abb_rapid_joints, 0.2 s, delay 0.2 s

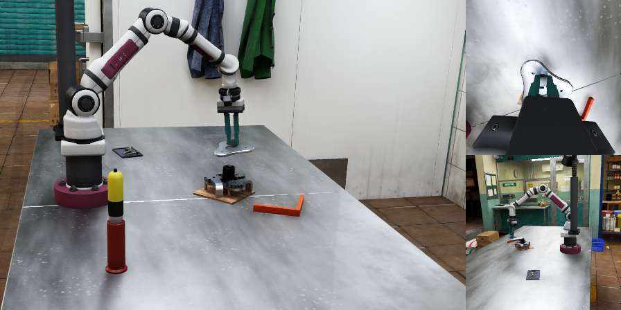R joints -14 38 87 -16 57 -66, 468 112 893, 11 2 -99, 90 -42 9, 13. Camera -16 -1705 1391, 25 93 -28, 97 -25 4
MoveAbsJ [-13.7,37.6,87.1,-15.9,57.1,-66.2], vmax, fine, tool0;
g_MoveTo 13.0;

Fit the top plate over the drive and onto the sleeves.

MoveAbsJ [-11.0,35.4,89.4,-16.4,57.9,-85.9], vmax, fine, tool0;
g_MoveTo 0.0;
